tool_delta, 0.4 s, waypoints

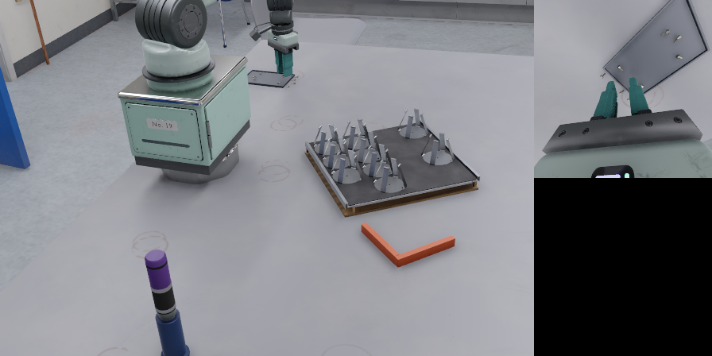R -3 773 1868, 0 100 0, -56 0 83, 24. Camera 812, -4 52 85, 100 7 0

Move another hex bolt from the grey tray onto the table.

R524501498500500446500
